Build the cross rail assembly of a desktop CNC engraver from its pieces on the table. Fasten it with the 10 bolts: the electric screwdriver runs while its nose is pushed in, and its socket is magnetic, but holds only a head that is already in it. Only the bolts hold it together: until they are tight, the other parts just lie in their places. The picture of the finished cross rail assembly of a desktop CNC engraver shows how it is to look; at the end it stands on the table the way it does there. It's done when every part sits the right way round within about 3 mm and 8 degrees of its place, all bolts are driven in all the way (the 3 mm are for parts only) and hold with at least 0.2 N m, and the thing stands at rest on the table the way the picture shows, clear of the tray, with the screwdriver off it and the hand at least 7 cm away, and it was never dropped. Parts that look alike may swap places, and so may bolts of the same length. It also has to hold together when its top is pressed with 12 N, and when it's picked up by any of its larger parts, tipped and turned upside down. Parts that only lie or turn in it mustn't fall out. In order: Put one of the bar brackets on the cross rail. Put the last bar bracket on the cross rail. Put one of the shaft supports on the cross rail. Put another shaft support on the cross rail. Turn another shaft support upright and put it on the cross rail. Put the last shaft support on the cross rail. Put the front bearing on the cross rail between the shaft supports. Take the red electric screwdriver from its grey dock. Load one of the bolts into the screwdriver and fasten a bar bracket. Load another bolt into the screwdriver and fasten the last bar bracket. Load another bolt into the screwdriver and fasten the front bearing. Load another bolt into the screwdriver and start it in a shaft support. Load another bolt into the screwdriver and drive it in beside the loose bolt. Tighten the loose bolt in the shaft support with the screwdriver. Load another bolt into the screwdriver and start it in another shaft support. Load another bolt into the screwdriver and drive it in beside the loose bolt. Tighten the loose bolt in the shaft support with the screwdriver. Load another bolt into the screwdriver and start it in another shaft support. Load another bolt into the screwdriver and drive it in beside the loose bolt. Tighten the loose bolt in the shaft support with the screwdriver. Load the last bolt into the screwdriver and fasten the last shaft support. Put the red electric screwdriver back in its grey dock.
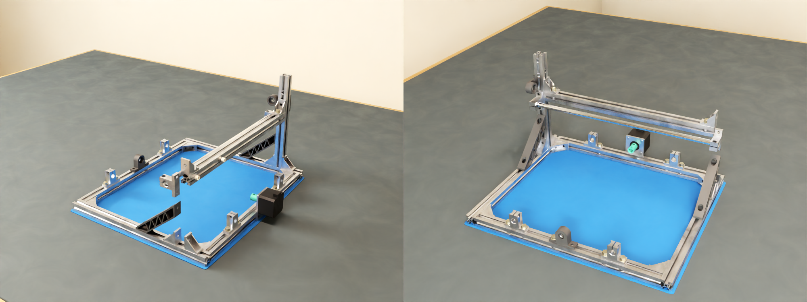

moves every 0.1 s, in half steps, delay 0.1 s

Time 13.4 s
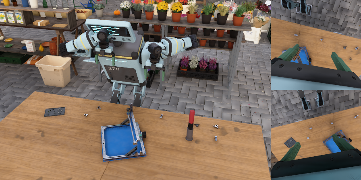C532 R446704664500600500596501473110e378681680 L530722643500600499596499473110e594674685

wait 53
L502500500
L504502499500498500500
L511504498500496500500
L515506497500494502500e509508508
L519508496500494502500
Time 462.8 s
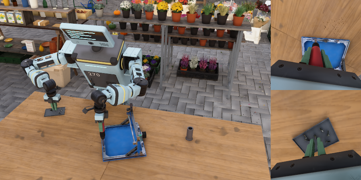C532 R345791654500600502599500485011e291728707 L447756553499600495501505600031e504715606

L502508500
L502500500
L502498500
hold
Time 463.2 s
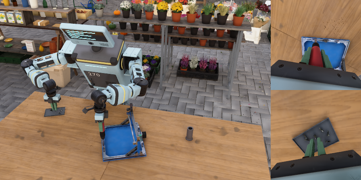C532 R345791653500600502599500485011e291728707 L447755553499600495501505600031e504714606

hold
hold
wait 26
R500504500500502500500
R500508502498504500500
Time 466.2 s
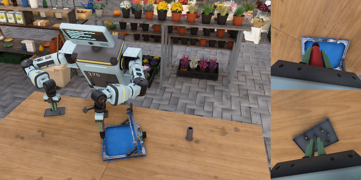C532 R345792653500600502599500484011e291728707 L447755553499600495501505600031e504714606

R500510502
R500510500
R500510498
R500510500
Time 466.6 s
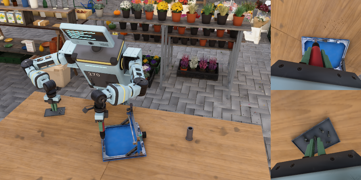C532 R345794654500600501599500483011e291728708 L447755553499600495501505600031e504714606

R500510500
R500510500
R500510500
R500508500
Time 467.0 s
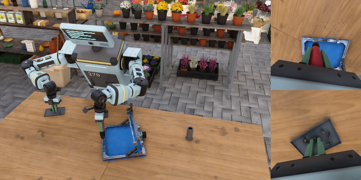C532 R345796654500600501599500483011e291729708 L447755553499600495501505600031e504714606

R500500500 L500498500500500500500
hold
hold
hold
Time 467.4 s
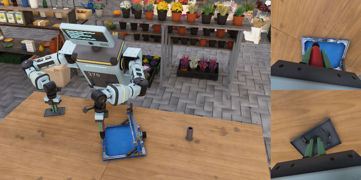C532 R345796654500600501599500483011e291729708 L447755553499600495501505600031e505714606

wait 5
R500500500500500500489
hold
hold
hold
